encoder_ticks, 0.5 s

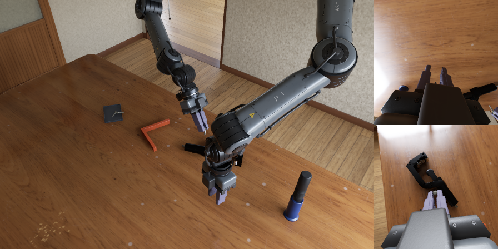R joints 11 31 -66 98 -28 -33 12, 278 19 859, 13 55 -82, 99 -8 10, 11. L joints 53 30 -79 60 -66 -22 95, 511 246 879, 0 0 -100, -29 -96 0, 27. Torso joints 779. Base. Camera 1004 537 1664, -58 -48 -66, -63 77 0
2175,2398,1298,3162,1729,1676,2183,11,2650,2384,1152,2729,1300,1792,3135,27,779,0,0,2048

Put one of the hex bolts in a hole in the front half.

2160,2324,1300,3079,1743,1684,2222,0,2650,2385,1152,2729,1300,1792,3134,27,779,0,0,2048
